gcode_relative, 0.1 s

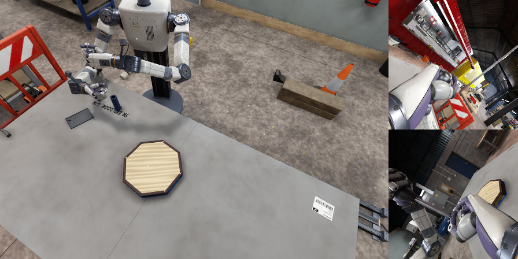R 572 -94 280, -34 92 21, 94 35 1, 0, tips 18 40 106, 19 52 108, 7 45 62, -11 43 56, -22 42 51. L 534 -153 479, -58 -81 6, -81 57 -14, 0, tips 36 -63 102, 20 -35 71, 5 -34 71, -9 -29 67, -21 -28 66. Base. Camera 1274 380 1048, -54 -1 -84, -9 99 5

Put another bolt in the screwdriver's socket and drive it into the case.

T1 G91 G1 X0.1 Y-1.2 Z0.0 A0.0 B0.0 C-1.7 S0.0
T2 G91 G1 X0.3 Y0.4 Z0.2
